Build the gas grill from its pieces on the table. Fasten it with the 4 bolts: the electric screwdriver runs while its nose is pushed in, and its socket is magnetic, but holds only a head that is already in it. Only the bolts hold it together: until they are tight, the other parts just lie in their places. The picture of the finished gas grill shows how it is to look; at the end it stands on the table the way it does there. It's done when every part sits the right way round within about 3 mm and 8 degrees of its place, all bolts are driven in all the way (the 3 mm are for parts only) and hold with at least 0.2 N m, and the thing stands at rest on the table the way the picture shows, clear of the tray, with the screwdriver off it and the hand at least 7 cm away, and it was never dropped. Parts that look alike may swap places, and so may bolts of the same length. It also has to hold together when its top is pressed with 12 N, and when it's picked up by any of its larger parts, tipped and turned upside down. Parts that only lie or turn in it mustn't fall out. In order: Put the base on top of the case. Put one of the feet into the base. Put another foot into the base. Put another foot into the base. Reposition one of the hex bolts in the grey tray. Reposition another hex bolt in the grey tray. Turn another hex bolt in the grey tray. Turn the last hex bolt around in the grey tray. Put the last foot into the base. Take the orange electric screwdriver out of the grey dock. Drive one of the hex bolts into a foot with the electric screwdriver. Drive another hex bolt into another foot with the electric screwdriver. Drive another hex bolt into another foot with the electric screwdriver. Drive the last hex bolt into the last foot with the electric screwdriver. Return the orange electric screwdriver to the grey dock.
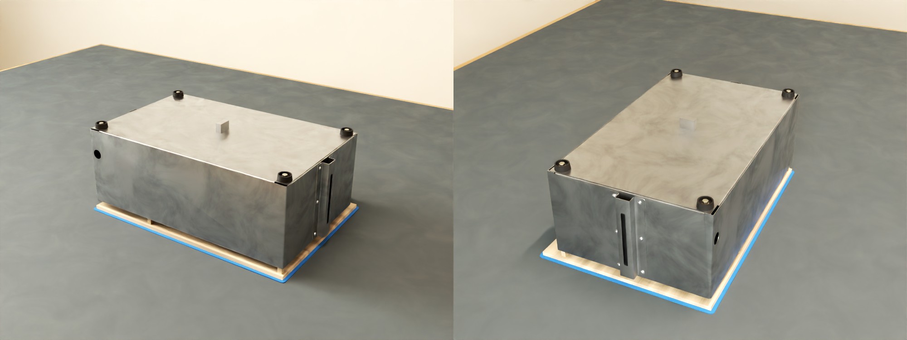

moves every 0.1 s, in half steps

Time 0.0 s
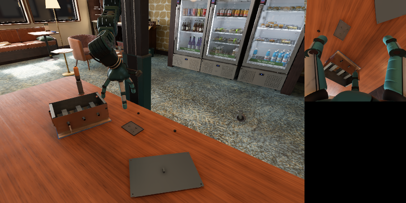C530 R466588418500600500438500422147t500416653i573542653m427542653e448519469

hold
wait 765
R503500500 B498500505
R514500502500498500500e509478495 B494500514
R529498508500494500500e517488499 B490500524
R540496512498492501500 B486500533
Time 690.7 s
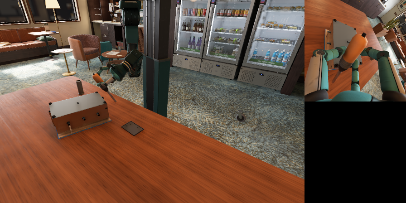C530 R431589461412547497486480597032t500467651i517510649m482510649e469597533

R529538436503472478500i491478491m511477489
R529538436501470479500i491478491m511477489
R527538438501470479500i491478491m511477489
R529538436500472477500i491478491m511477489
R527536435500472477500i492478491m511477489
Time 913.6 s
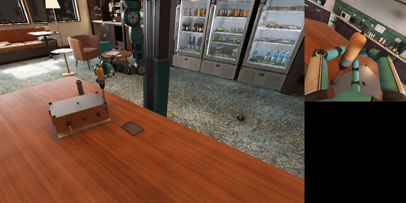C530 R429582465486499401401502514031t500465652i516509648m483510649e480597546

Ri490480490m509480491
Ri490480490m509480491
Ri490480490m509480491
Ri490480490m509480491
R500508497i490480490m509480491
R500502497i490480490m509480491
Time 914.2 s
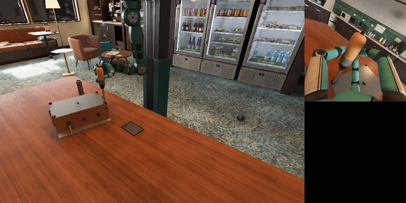C530 R429582465486500401401502514031t500465652i516509648m483510649e480597546

R500494500i490480490m509480491
R500486500i490480490m509480491
R500476500i490480490m509480491
R500458500i490481490m509480491
R501456502i490480490m509480491
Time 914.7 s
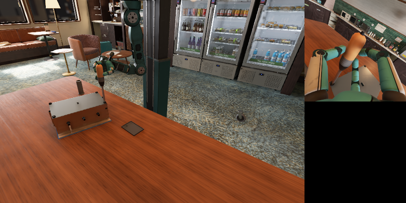C530 R429577465486501401401503514031t500465652i515509648m483510649e479597545

R501462502i490480490m509480491
R500474500i490480490m509480491
R500488500i490480490m509480491
Ri490480490m509480491
Ri490480490m509480491
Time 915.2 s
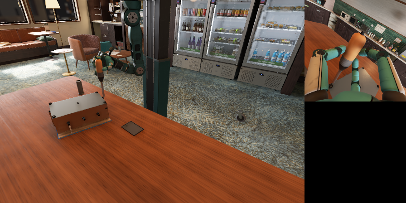C530 R429571465486501401401503514031t500465652i515509648m483510649e477597544

Ri490480490m509480491
Ri490481490m509480491
Ri490481490m509480491
Ri490481490m509480491
Ri490481490m509480490
Ri490481490m509480490
Ri490480490m509480491
Ri490480490m510480491
Ri489480489m510480490
Ri490480489m510479490
Ri490480489m510479490
Ri490480489m510479490
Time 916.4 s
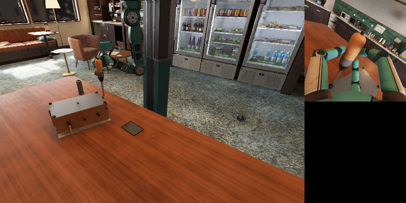C530 R429571465486501401401503514031t500465652i515509648m483510649e477597545

Ri490480489m510479490
Ri489480489m510479490
Rt500535484i489480489m510479490
Ri489480489m510479490
Ri489480489m510479490
Ri489480489m510479490
Ri489480489m510479490
Ri489480489m510479490
Ri489480489m510479490
Ri489480489m510479490
Ri489480489m510479490
Ri489480489m510479490
Ri489480489m510479490
Ri489480489m510479490
Ri489480489m510479490
Ri489480489m510479490
Ri489480489m510479490
Ri489480489m510479490
Ri489480489m510479490
Ri489480489m510479490
Ri489480489m510479490
Ri489480489m510479490
Ri489480489m510479490
Ri489480489m510479490
Ri489480489m510479490
Ri489480489m510479490
Ri489480489m510479490
Ri489480489m510479490
Ri489480489m510479490
Ri489480489m510479490
Ri489480489m510479490
Ri489480489m510479490
Ri489480489m510479490
Ri489480489m510479490
Ri489480489m510479490
Ri489480489m510479490
Ri489480489m510479490
Ri489480489m510479490
Ri490480489m510479490
Ri490480489m510479490
Ri490480489m510479490
Ri489480489m510479490
Ri489480489m510479490
Ri489480489m510479490
Ri489480489m510479490
Ri489480489m510479490
Ri489480489m510479490
Ri489480490m510479490
Ri489480490m510479490
Ri489480490m510479490
Ri489480489m510479490
Ri489480489m510479490
Ri490480489m510479490
Ri490480489m510479490
Ri490480490m510479490
Ri489480490m510479490
Ri489480490m510479490
Ri489480489m510479490
Ri489480489m510479490
Ri489480489m510479490
Ri490480489m510479490
Ri490480490m510479490
Ri490480490m510479490
Ri489480490m510479490
Ri489480490m510479490
Ri489480490m510479490
Ri490480489m510479490
Ri490480489m510479490
Ri490480489m510479490
Ri490480490m510479490
Ri489480490m510479490
Ri489480490m510479490
Ri489480490m510479490
Ri490480489m510479490
Ri490480489m510479490
Ri490480490m510479491
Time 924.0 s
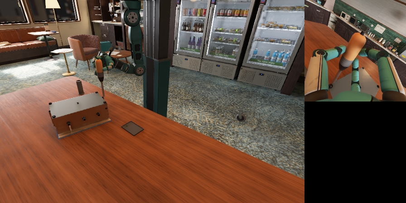C530 R429571465486501401401503514031t500465652i515509648m483510649e477597545

Ri490480490m510479490
Ri490480490m510479490
Ri490480490m510479490
Ri490480490m510479490
Ri490480490m510479490
Ri490480490m510479490
Ri490480490m510479490
Ri490480490m510479490
Ri490480490m510479490
Ri490480490m510479490
Ri490480490m510479490
Ri490480490m510479491
Ri490480490m510479491
Ri490480490m510479490
Ri490480490m510479490
Ri490480490m509479490
Ri490480490m509479490
Ri490480490m509480490
Ri490480490m509479491
Ri490480490m509479491
Ri490480490m510479491
Ri490480490m510479491
Ri490480490m510479490
Ri490480490m510479490
Ri490480490m509479490
Ri490480490m509479490
Ri490480490m509480490
Ri490480490m509479491
Ri490480490m509479491
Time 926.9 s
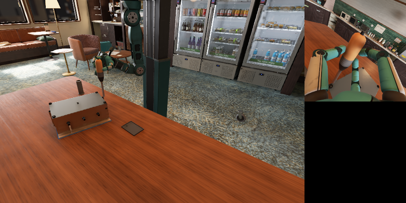C530 R429571465486501401401503514031t500465652i515509648m483510649e477597545

Ri490480490m510479491
Ri490480490m510479491
Ri490480490m510479491
Ri490480490m509479490
Ri490480490m509479490
Ri490480490m509480490
Ri490480490m509480491
Ri490480490m509480491
Ri490480490m509479491
Ri490480490m509479491
Ri490480490m509479491
Ri490480490m509479491
Ri490480490m509479491
Ri490480490m509479491
Ri490480490m509479491
Ri490480490m509479491
Ri490480490m509479491
Ri490480490m509479491
Ri490480490m509479491
Ri490480490m509479491
Ri490480490m509479491
Ri490480490m509479491
Ri490480490m509479491
Ri490480490m509479491
Ri490480490m509479491
Ri490480490m509479491
Ri490480490m509479491
Ri490480490m509479491
Ri490480490m509479491
Ri490480490m509479491
Ri490480490m509479491
Ri490480490m509479491
Ri490480490m509479491
Ri490480490m509479491
Ri490480490m509479491
Ri490480490m509479491
Ri490480490m509480491
Ri490480490m509480491
Ri490480490m509479491
Ri490480490m509479491
Ri490480490m509479491
Ri490480490m509479491
Ri490480490m509479491
Ri490480490m509479491
Ri490480490m509480491
Ri490480490m509480491
Ri490480490m509480491
Ri490480490m509479491
Ri490480490m509479491
Ri490480490m509479491
Ri490480490m509479491
Ri490480491m509479491
Ri490480491m509480491
Ri490480490m509480491
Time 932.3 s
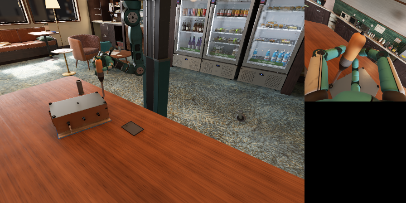C530 R429571465486501401401503514031t500465652i515509648m483510649e477597545

Ri490480490m509480491
Ri490480490m509480491
Ri490480490m509480491
Ri490480490m509480491
Ri490481490m509480491
Ri490481490m509480491
Ri490481490m509480491
Ri490481490m509480491
Ri490481490m509480491
Ri490481490m509480491
Ri490481490m509480491
Ri490481490m509480491
R506500495503498500500i490481490m509480491
R514500486504498502500i490481490m509480491
R528504470507496505500i490481490m509480491
R545512457512494508500i490481490m509480491
R557518447517492512500i490481490m509480491
